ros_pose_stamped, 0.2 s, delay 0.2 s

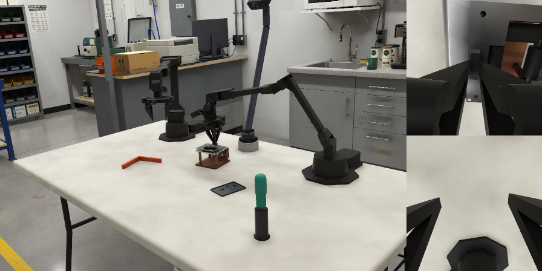R 308 -291 186, 1 1 -100, 60 -80 0, 62. L 225 -9 99, 0 1 -100, 99 16 0, 7. Camera 1430 1217 632, -65 -70 -28, -72 69 -6
right_pose: {position: {x: 0.3079, y: -0.2905, z: 0.1862}, orientation: {x: -0.949, y: -0.315, z: -0.004, w: 0.002}}
right_gripper: {position: 0.0624}
left_pose: {position: {x: 0.2246, y: -0.0087, z: 0.0989}, orientation: {x: -0.646, y: -0.763, z: -0.001, w: 0.004}}
left_gripper: {position: 0.0066}

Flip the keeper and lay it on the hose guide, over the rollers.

left_pose: {position: {x: 0.2239, y: -0.0095, z: 0.0977}, orientation: {x: -0.646, y: -0.763, z: 0.001, w: 0.003}}
left_gripper: {position: 0.0000}
